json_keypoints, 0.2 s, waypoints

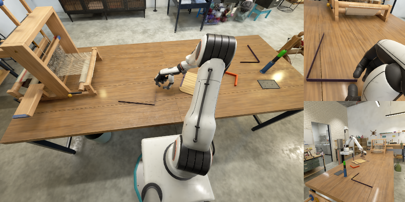R 581 6 58, -34 29 -89, 55 83 6, 6, tips 25 47 155, 25 87 157, 9 62 105, -14 57 94, -30 56 85. Base. Camera 11 148 789, 53 -6 -85, -12 -99 0
{"arm": {"points": [621.4, -29.5, 165.4, 573.2, -5.2, 57.4, 587.8, 16.6, 59.0], "thumb": [24.6, 46.7, 154.8], "index": [25.0, 86.7, 156.9], "middle": [9.1, 62.1, 105.3], "ring": [-14.2, 56.6, 93.7], "little": [-30.4, 55.6, 84.9]}, "base": [0.0, 0.0, 0.000]}

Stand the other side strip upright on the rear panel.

{"arm": {"points": [634.6, 6.4, 149.7, 583.3, 22.7, 41.6, 594.8, 46.6, 43.0], "thumb": [24.9, 46.2, 154.8], "index": [24.6, 87.0, 157.0], "middle": [9.1, 62.1, 105.5], "ring": [-14.2, 56.6, 93.9], "little": [-30.4, 55.6, 85.0]}, "base": [-0.1, 0.1, 0.000]}
